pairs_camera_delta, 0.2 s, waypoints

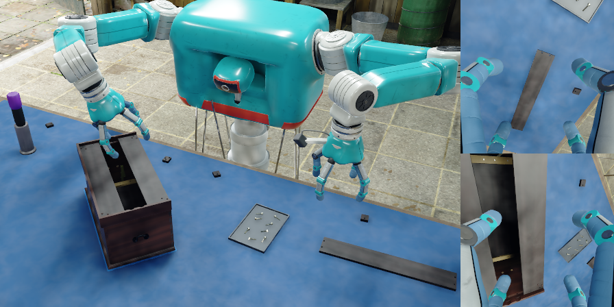R -242 -41 1143, 34 68 65, 88 1 -47, 100, tips 0 -57 123, 56 0 123, 0 56 123, -56 0 123. L 225 64 1035, -1 83 56, -68 -42 60, 96, tips 0 55 123, 55 0 123, 0 -55 123, -55 0 123. Base. Camera 837, 0 -83 -56

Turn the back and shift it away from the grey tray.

R: position x=+9 y=+27 z=+3 rotation rx=+0.3 ry=+0.6 rz=-1.0 grip=+1 thumb thumb_x=+0 thumb_y=+0 thumb_z=+0 index index_x=+0 index_y=+0 index_z=+0 middle middle_x=+0 middle_y=+0 middle_z=+0 ring ring_x=+0 ring_y=+0 ring_z=+0 | L: position x=+43 y=+27 z=+3 rotation rx=+0.1 ry=+3.1 rz=+2.1 grip=+2 thumb thumb_x=+0 thumb_y=+1 thumb_z=+0 index index_x=+1 index_y=+0 index_z=+0 middle middle_x=+0 middle_y=-1 middle_z=+0 ring ring_x=-1 ring_y=+0 ring_z=+0 | base forward=+0 left=+0 turn_left=+0.0
